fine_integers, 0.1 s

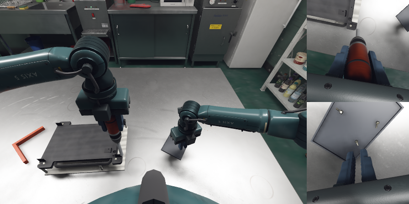R 435 -125 804, -3 -2 -100, 36 -93 1, 11. L 363 114 1039, 0 0 -100, 3 -100 0, 34. Base. Head 0 44. Camera 112 0 1376, 72 0 -69, 0 -100 0
43496,-12525,80416,30758,5807,-445,1123,36277,11449,103898,-31394,-493,-40,3409,0,0,0,11,7668

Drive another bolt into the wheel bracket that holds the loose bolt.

43507,-12580,79892,30747,5823,-457,1123,36258,11441,104014,-31395,-489,-48,2411,0,19,1,13,7663
